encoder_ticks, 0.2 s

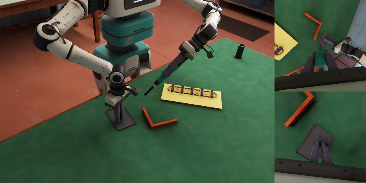R joints 80 63 -114 109 -106 61 34, 381 -322 19, -1 0 -100, 29 -96 0, 11. L joints 68 23 -74 87 -75 68 -116, 428 -76 199, -24 -67 -70, 26 -74 61, 35. Torso joints 398. Base. Camera 1063 -785 854, -59 50 -63, 63 77 1
2960,2766,754,3285,839,2744,2430,11,2820,2310,1212,3035,1199,2820,730,35,398,0,0,2048

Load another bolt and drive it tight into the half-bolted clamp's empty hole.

2962,2770,754,3295,835,2747,2430,8,2820,2311,1213,3036,1201,2820,729,24,399,0,0,2048
